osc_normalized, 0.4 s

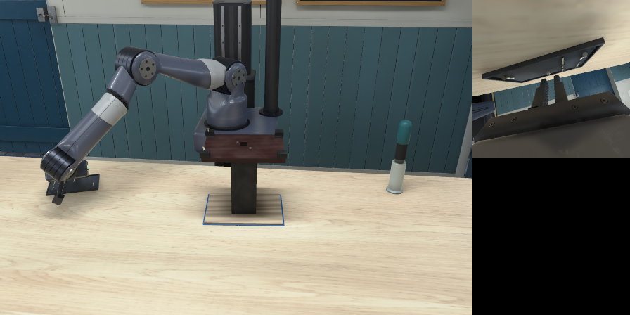R 387 -432 30, -78 -30 -56, 36 -93 0, 14. Base. Camera 1507 201 649, -90 -10 -43, -11 99 -1

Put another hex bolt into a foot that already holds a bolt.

[0.012, 0.006, -0.053, 0.000, 0.000, 0.000, 0.74, 0.000, 0.000, 0.000]
